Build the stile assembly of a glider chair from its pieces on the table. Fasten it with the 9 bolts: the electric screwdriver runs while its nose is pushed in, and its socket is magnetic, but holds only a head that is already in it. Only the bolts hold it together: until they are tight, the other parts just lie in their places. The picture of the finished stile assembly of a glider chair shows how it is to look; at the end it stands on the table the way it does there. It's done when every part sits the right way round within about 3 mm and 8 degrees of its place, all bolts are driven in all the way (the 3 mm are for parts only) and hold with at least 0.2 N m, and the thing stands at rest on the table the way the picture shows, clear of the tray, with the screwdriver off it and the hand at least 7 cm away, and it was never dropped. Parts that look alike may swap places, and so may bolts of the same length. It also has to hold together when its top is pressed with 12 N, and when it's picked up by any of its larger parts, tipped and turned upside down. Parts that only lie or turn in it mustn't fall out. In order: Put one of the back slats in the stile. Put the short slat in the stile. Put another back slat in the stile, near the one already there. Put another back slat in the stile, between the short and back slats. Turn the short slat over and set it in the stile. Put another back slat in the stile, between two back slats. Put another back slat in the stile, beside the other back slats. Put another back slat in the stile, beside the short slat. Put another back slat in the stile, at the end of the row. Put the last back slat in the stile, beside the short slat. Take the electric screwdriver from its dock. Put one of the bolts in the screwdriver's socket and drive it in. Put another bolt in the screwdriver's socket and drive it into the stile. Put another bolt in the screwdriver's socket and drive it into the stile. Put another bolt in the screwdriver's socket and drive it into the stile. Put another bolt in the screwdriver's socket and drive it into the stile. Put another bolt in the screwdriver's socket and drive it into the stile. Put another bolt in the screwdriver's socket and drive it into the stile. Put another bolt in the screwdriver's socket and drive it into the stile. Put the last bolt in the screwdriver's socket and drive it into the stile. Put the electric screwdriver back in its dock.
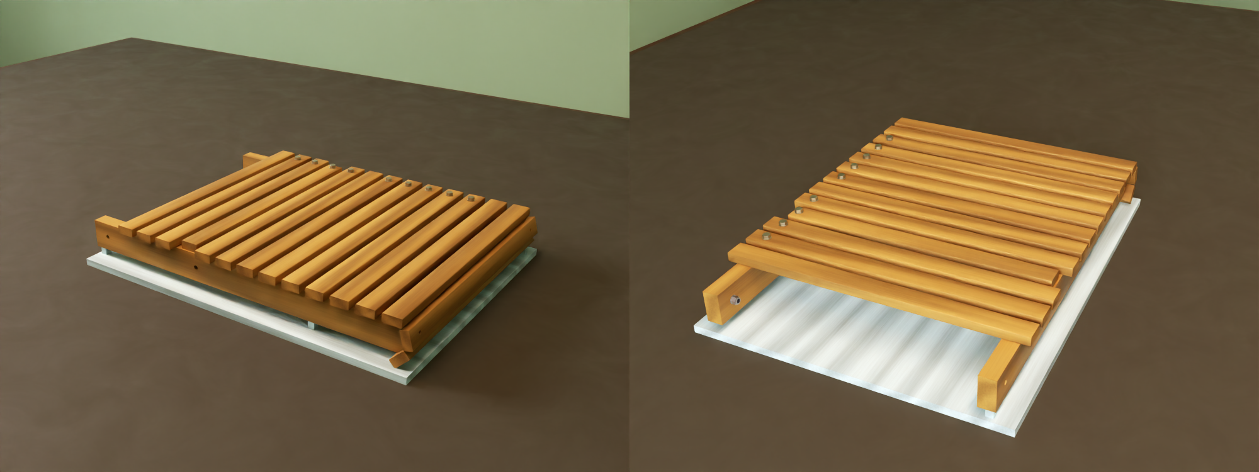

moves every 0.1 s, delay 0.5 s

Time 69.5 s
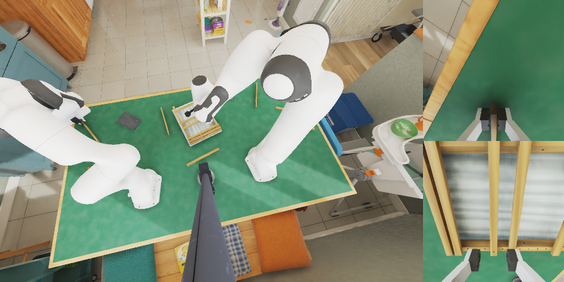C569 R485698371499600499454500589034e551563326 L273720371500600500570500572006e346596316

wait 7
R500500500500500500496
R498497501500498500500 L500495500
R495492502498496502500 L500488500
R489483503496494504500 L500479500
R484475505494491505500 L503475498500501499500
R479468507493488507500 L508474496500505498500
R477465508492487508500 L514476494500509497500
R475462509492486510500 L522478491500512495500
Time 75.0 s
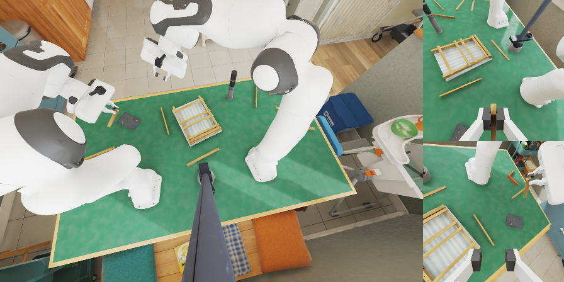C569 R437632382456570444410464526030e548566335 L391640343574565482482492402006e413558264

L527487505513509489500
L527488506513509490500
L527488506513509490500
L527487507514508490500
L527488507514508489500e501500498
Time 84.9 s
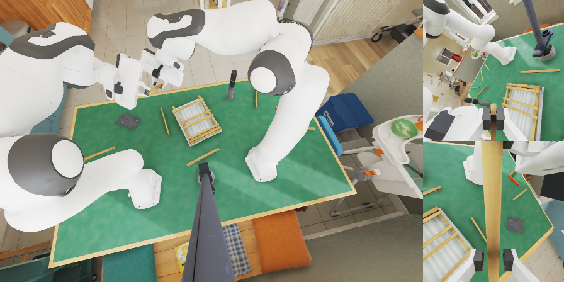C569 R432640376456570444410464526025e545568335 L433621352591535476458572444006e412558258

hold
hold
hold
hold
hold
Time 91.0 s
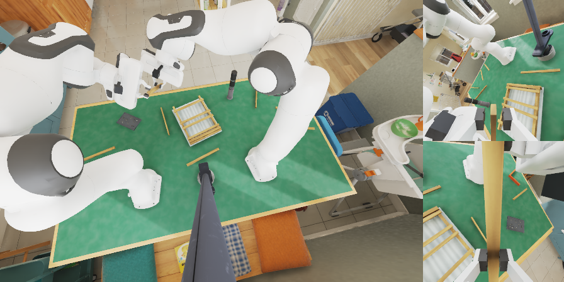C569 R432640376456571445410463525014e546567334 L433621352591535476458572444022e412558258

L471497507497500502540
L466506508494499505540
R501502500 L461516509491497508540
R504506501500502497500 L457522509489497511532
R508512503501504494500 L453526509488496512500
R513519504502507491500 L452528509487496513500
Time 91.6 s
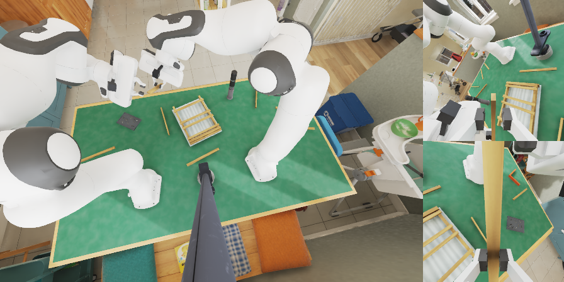C569 R432640376456571445410463525014e546567334 L425619354590536476457571444022e409557263

R517525505503509488500 L452529507487495514500
R520529506504511486500 L453529505487495514500
R521530506505511485500 L454528503488494514500
R521531506506512485500 L455528501488494514500
R521531506506513486500 L455527500489494515500
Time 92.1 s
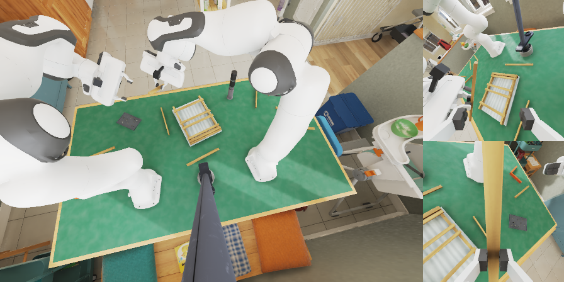C569 R435644377458573447410468529014e546567334 L403629358585546474450551430070e400557276

R522531506506513487500 L456528498489493515500
R521531506506513487500 L458528497490493515500
R521531506507514487500 L459529495490492514500
R522531507507514487500 L458529493491492515500
R521531506508514488500 L458529491491491515500
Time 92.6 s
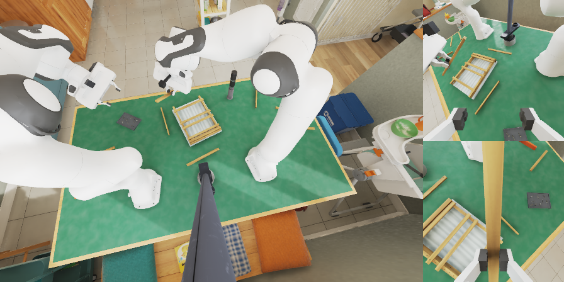C569 R445659380468586461412489547014e547566332 L378644360574559469450520416070e391558286

R521532507508514489500 L460528490491491515500
R521532506508514490500 L461528487492491515500
R521530507509514490500 L462528485493491516500
R520528505509513491500 L463528484493490516500
R517528505508512493500 L463528483493490516500
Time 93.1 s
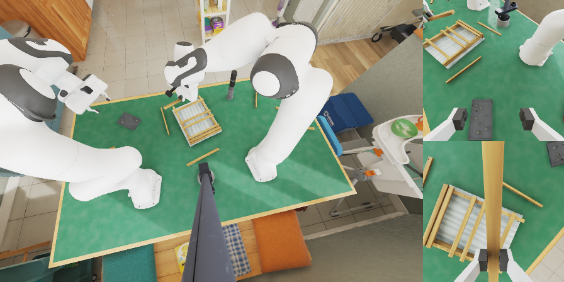C569 R457676384482596477426502568014e546566331 L355658358562571467461491408070e383561293

R513527504506509495500 L464528481494490515500
R509526502504506496500e484509502 L465528479495490515500
R505526502 L466528477495489516500
R502525500501501499500 L466528475495489516500
R501520500 L466527473496489516500e487504498
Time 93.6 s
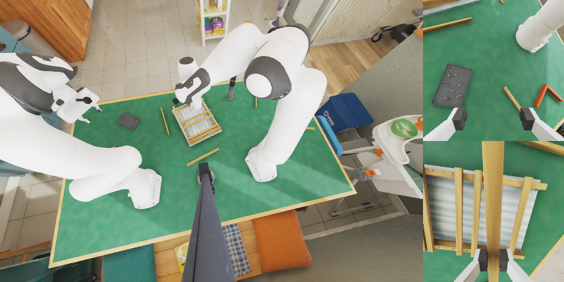C569 R468692387495600495447502585014e541569332 L335673350548581465484469406070e377564296

R500513500 L467526472497489516500
L469526472497489515500
R500501500 L474526475498490513500
L481526480498493510500
L488524488499496507500
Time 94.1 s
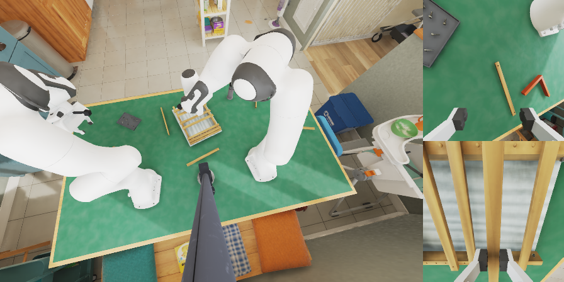C569 R471706388500600500454500589014e534574335 L316688338532588464513459410070e371567298

L495520495
L499513499
L501506501
hold
L500500500
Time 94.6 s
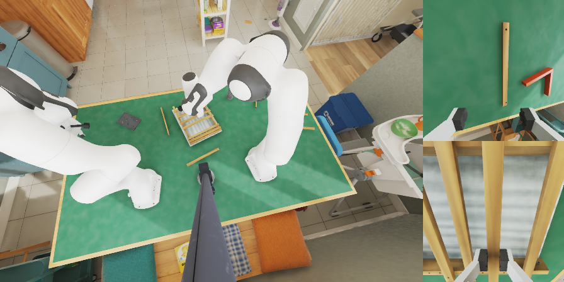C569 R471708388500600500454500589014e533575335 L302702326518592464537460416070e364571300

hold
hold
hold
hold
hold
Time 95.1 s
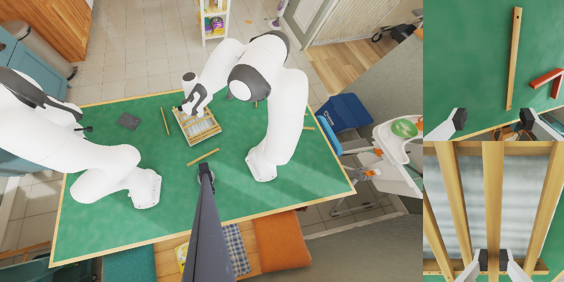C569 R471708388500600500454500589014e533575335 L302706325517592465538461416070e362572301

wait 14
R500503500
R500506499
R500507499
R499504500
hold
R500500500
hold
hold
hold
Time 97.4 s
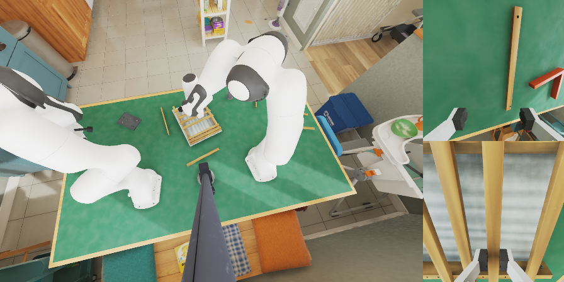C569 R471710388500600500454500589014e532576336 L302706325517592465538461416070e362572301

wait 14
R500501500
R500502500
R500502500
R500501500
R500501500
hold
hold
hold
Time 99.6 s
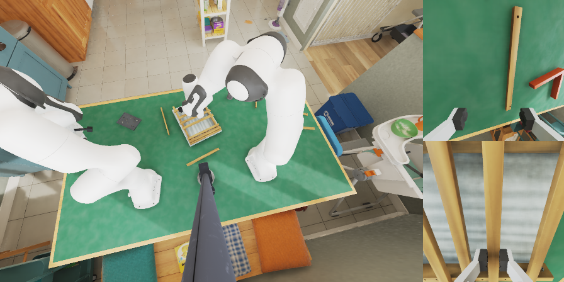C569 R471711388500600500454500589014e532576336 L302706325517592465538461416070e362572301

hold
R500500500500500500514
R500500500500500500505
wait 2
R500498500
R500494500
R500489500500500500515
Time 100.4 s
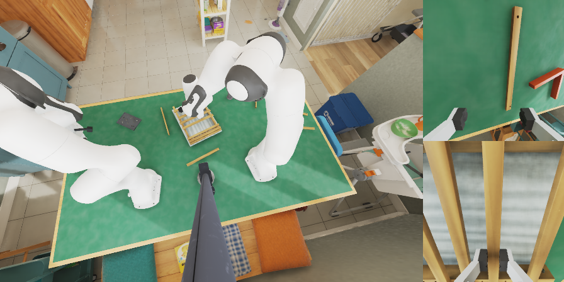C569 R471711388500600500454500589014e532576336 L302706325517592465538461416070e362572301

R501485501
R502481501
R504478502
R503478502
R503483502
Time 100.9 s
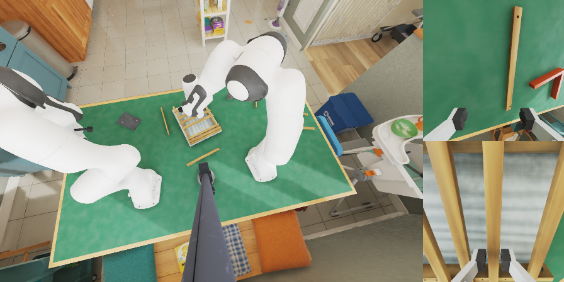C569 R471709388500600500454500589019e533575336 L302706325517592465538461416070e362572301

R502490501
hold
R500499500
hold
hold
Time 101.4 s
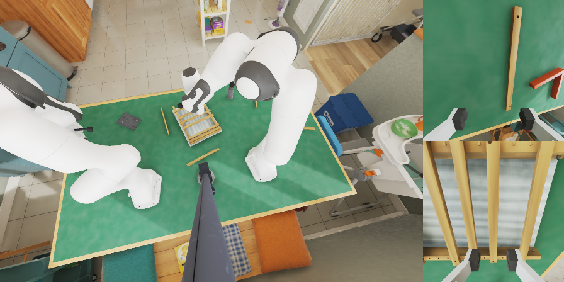C569 R473699389499600500454499589034e539570332 L302706325517592465538461416070e362572301

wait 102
L500500500500500500460
L502500498502499500460
L505501495505499501460
L508503490509499501469
L512505487513499501500
L515505482516498501500
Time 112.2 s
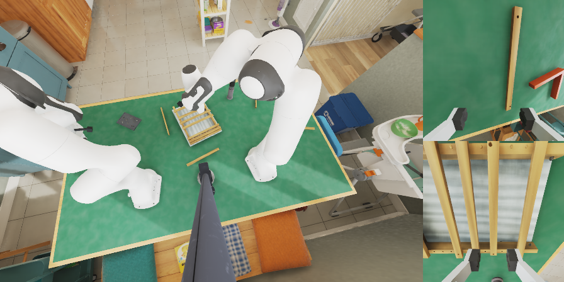C569 R473697389500600500454500589034e540569332 L302706325517592465538461416070e362572301

L517505480518498501500
L516507480517498501500
L514509483515499501500
L510514488510499501500
L506520492506499500500
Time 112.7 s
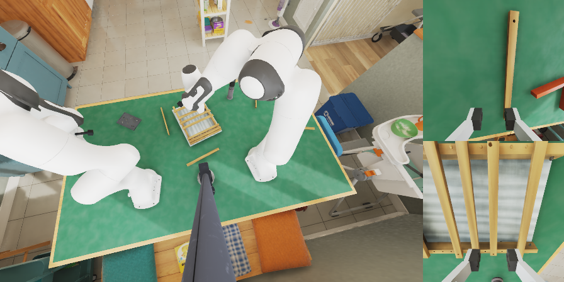C569 R473697389500600500454500589034e540569332 L307708320516597483540478411029e365568294

L503521496
L501516499
L500511501
L500508500
L500505500
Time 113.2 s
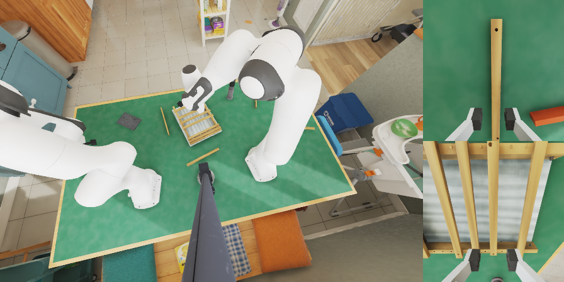C569 R473697389500600500454500589034e540569332 L313715312514599506542500409029e362568288

hold
hold
L500500500500500500471
hold
hold
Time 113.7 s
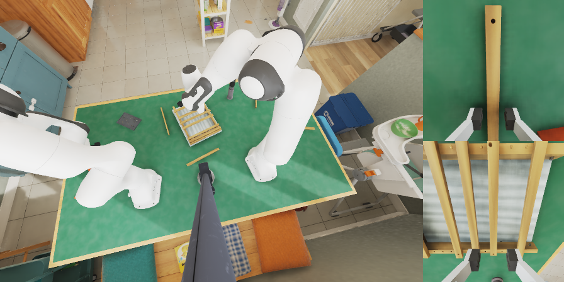C569 R473697389500600500454500589034e540569332 L313720312514599506543500409029e357571290

hold
hold
hold
hold
hold
hold
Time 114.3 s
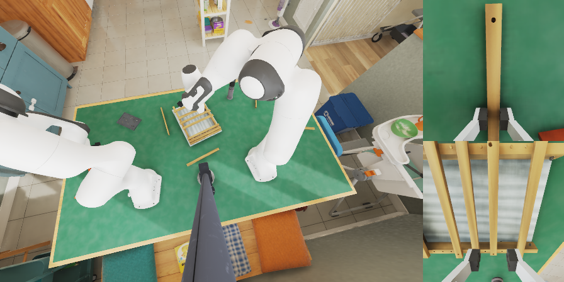C569 R473697389500600500454500589034e540569332 L313721312514599506543500409014e357571290

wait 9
R499497499500499501496 L500497500
R497491498501498503500 L500490500
R493482497501497506500 L500483501
R489472495502495510500 L502477502500499499500
R486462494502494514500 L504476505499498497500
R484455493503493516500 L508476512499496495500
R483452492504492517500 L513479519498494491500
R483452491505492517500 L517481526498491488500
R484452491505492517500 L520483530497489486500
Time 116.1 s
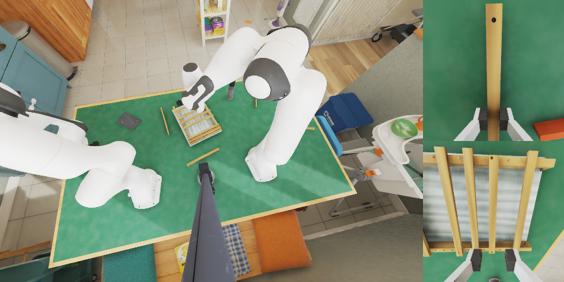C569 R470690387491600502450494586030e545566330 L314714312515599507543500410014e363567288

R484451491505492517500 L522483532497489485500
R483450491506493517500 L522482532497490484500
R483451491507493516500 L522482531496490484500
R482453491507493516500 L523483529495490484500
R483453492507494516500 L524483528495490485500
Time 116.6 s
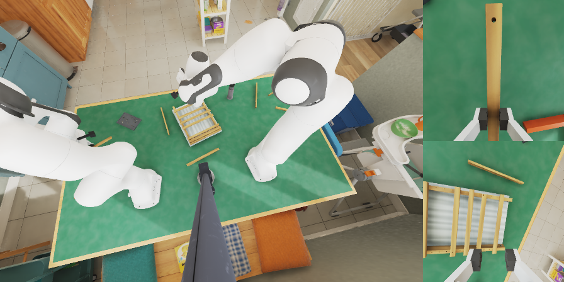C569 R462665383460592506443470577030e558559319 L321703323530595506554488417014e372563287

R483459492507494515500 L524483527495490485500
R482471494506495512500 L523483526494490484500
R482486497504497508500 L524484525493491484500
R485499499501499504500 L525483524493491484500
R490505501 L526483523492492484500
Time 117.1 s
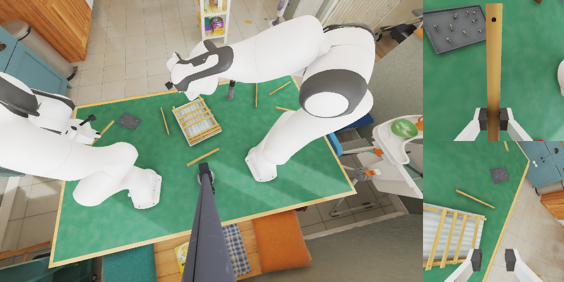C569 R453639379433574510448444564030e568557311 L333694338554584506563465430014e373563289

R495505501 L526484521492492484500
L526484521491493484500
L526483520491493484500
L528483518491494484500
L528482517491494485500
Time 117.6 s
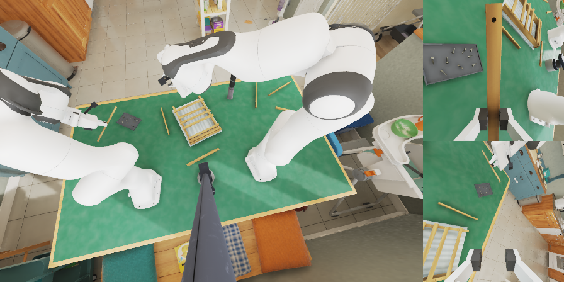C569 R445632377424564511453434558030e566557312 L346685351574567506560439448014e372565293

L528482517490495485500
L529482515489496484500
L529483514489496484500
L529483512489496485500
L529483511489497485500
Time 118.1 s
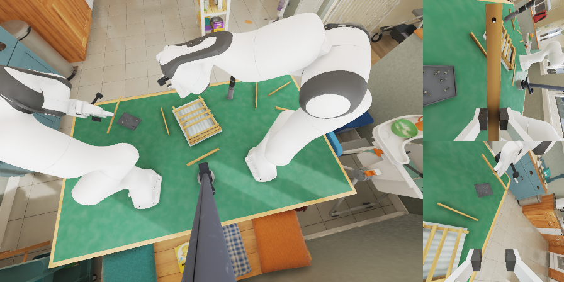C569 R444632377424564511453434558030e565557312 L361675361589546506545417467014e371566296

L530483510489498484500
L530483509489499484500
L531482507488500485500
L532482507488500485500
L532482506488500485500
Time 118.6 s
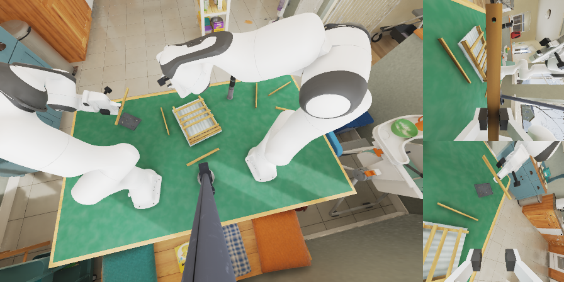C569 R444632377424564511453434558030e565557312 L377666368598521505522403489014e371567299

L532483505489501485500
L533483503489502486500
L533483501488503486500
L533482501488503485500
L534482500489504485500
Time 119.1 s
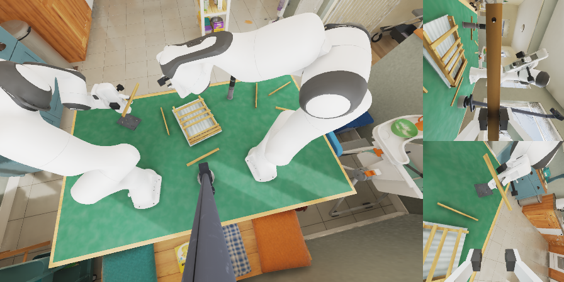C569 R444632377424564511453434558030e565557312 L393656372600494503494401512014e372568302

L535483499489505485500
L534483498489505486500
L534483497489505486500
L531484497491505487500
L527487497492505489500
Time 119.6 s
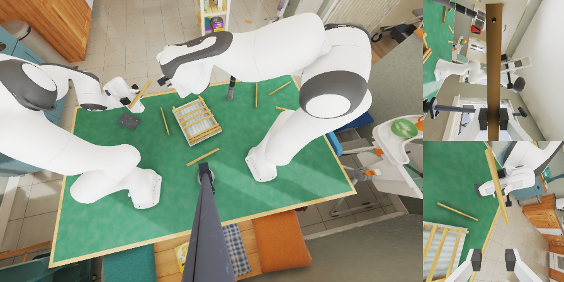C569 R444632377424564511453434558030e565557312 L411646373595469502470411534014e374568305

L520491498494504492500
L513494499496502495500
L508496499497501497500
hold
L501499500
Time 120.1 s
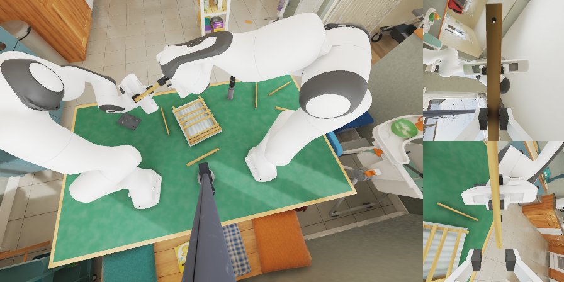C569 R444632377424564511453434558030e565557312 L428638372585447500455428553014e378569308

hold
hold
hold
hold
hold
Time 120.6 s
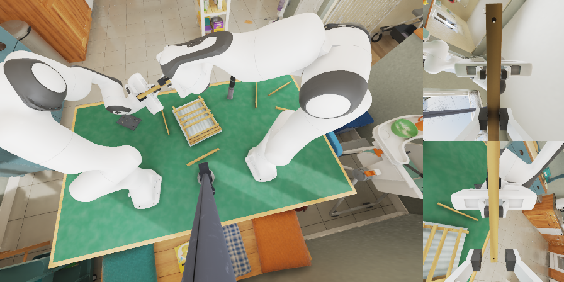C569 R444632377424564511453434558030e565557312 L432636372582443501452433557014e379569308

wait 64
R499501500500500500495
R495504500
R491507501
R487509501501500500500
R486510502
R488510501
R491507502
R493505501
R495504501
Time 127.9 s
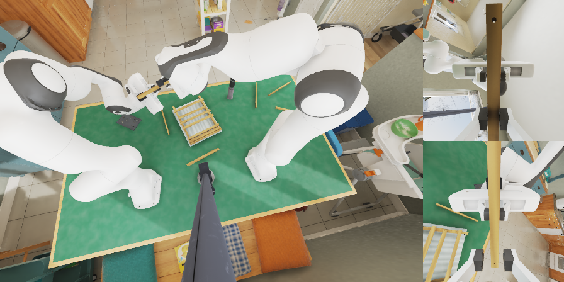C569 R441635378424564511453433558025e561558314 L432636372582443501452433557014e379569308

hold
R499501501
hold
R500500500500500500475
hold
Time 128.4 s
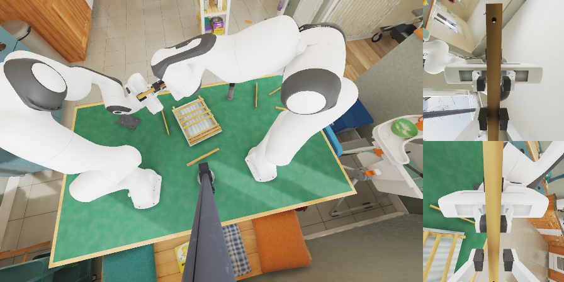C569 R436639378424564512453433557025e556560316 L432636372582443501452433557014e379569308

hold
hold
hold
hold
hold
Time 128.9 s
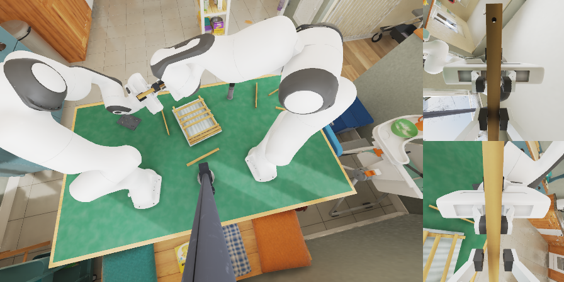C569 R436639378424564512453433557018e555560316 L432636372582443501452433557014e379569308

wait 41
L500500500500500500516
hold
hold
hold
hold
L496503500
L490507500
L484511500
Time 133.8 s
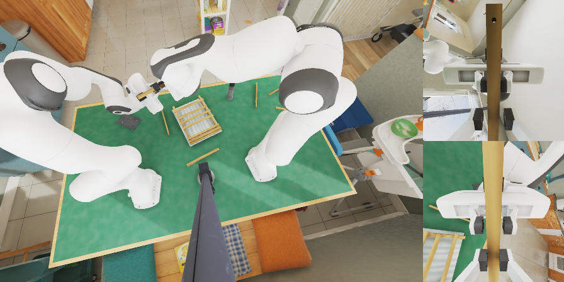C569 R436639378424564512453433557014e555560316 L432636372582443501452433557030e379569308

L481513500
L483511500
L488508500
R504504499499500498500 L494504500
R508510498498501496500
R516518496497503493500
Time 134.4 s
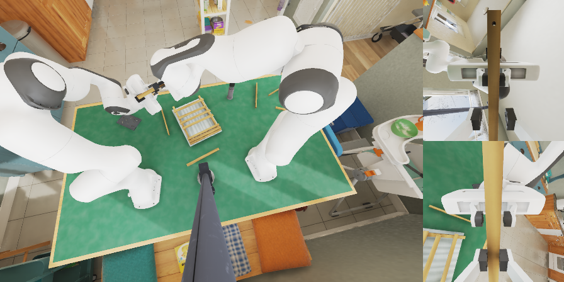C569 R436639378424564512453433557014e555560316 L427639372582443501452433557030e375571311

R523526493495504490500
R529532490494505487500
R533536489493506485500
R534537488493506484500
R535538488493506484500
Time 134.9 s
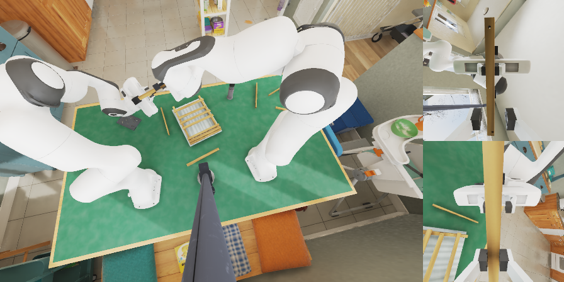C569 R438642378427567511451436559014e556559316 L423642372582443501452433557030e372573312

R535537488494507485500
R535537489494507484500
R534538489494507484500
R535538489495507484500
R535537488496507484500
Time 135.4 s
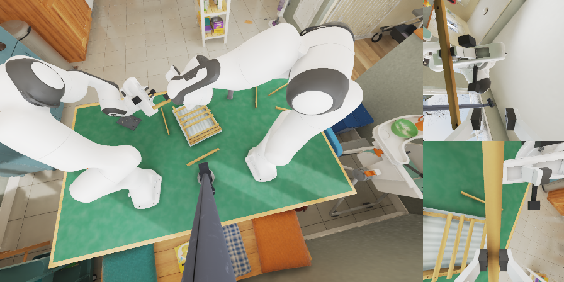C569 R455660372448585508444458571014e560558315 L423642372582443501452433557030e372573312

R534536488496508484500
R531534489496507485500
R526531491497506487500
R519528494498504491500
R512526497499503494500
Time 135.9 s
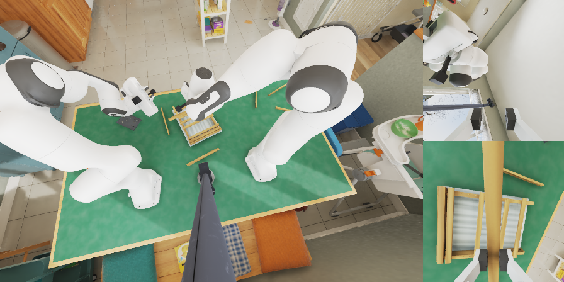C569 R473680366475597504446482582014e560559317 L423642372582443501452433557030e372573312

R506524499e480508509
R502523499
R501520499
R501515500500500500500
R500508501
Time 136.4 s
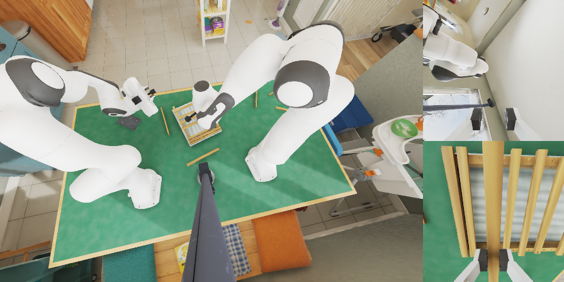C569 R487697361498600501453498588014e553561322 L423642372582443501452433557030e372573312

hold
hold
hold
hold
hold
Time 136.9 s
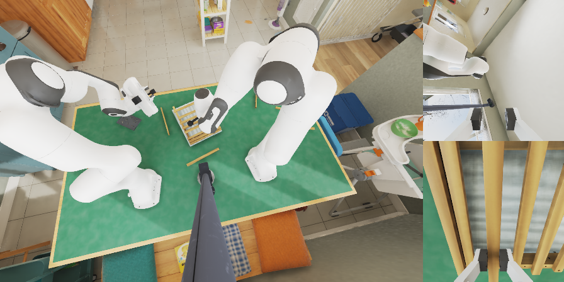C569 R488707361499600500454499589014e545565326 L423642372582443501452433557030e372573312

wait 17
R500501499
R500504499
R500506499
R500505500
R499503500
R499503500
hold
R500501500
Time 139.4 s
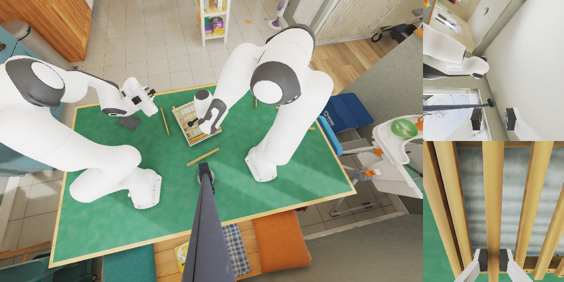C569 R488709361499600500454499589014e544566327 L423642372582443501452433557030e372573312

hold
hold
hold
hold
hold
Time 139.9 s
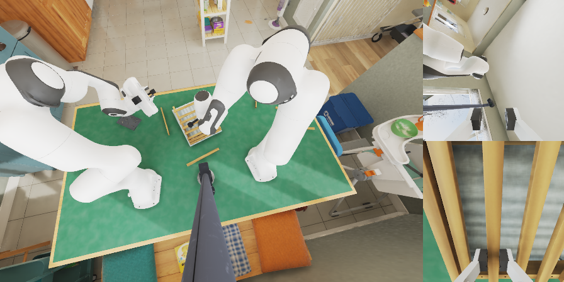C569 R488710361499600500454499589014e542566327 L423642372582443501452433557030e372573312

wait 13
R500501500
R500502500
hold
R500501500
hold
hold
hold
hold
R500500500500500500514
R500500500500500500505
hold
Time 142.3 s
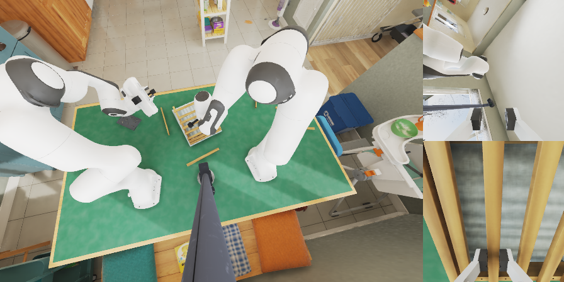C569 R488711361499600500454499589014e542567328 L423642372582443501452433557030e372573312

R501497500
R501493500500500500515
R501488501
R501484501
R502480501
R504476502
R504479502
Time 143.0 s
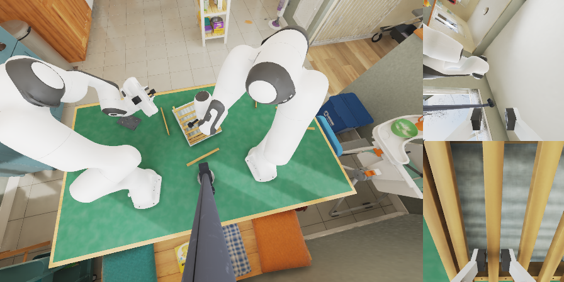C569 R488710361499600500454499589019e543566327 L423642372582443501452433557030e372573312

R502485501
R501492500
hold
hold
hold
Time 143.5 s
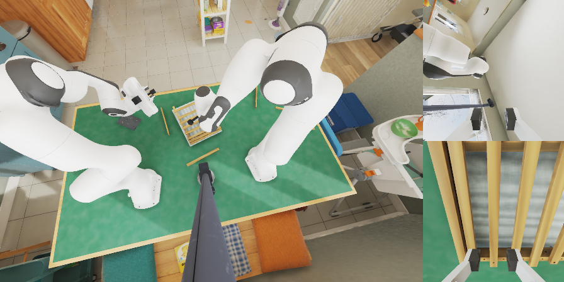C569 R489700362499600501454499589034e553561322 L423642372582443501452433557030e372573312

hold
hold
hold
hold
hold
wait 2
